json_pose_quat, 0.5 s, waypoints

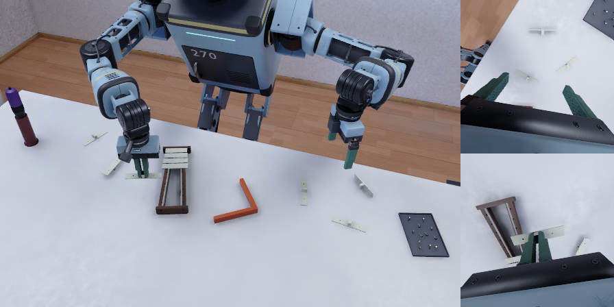R 612 -48 93, 1 -1 -100, 37 -93 1, 7. L 430 480 182, 0 -1 -100, 87 50 -1, 110. Base. Camera 1373 487 965, -70 -25 -67, -33 94 0
{"right": {"position": [0.612, -0.048, 0.093], "rotation": [0.005, 0.982, 0.188, 0.003], "gripper": 0.007}, "left": {"position": [0.430, 0.480, 0.182], "rotation": [0.000, -0.500, -0.866, 0.003], "gripper": 0.110}, "base": [0.000, 0.000, 0.000]}

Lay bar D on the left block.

{"right": {"position": [0.611, -0.048, 0.094], "gripper": 0.000}, "base": [0.000, 0.064, 0.000]}
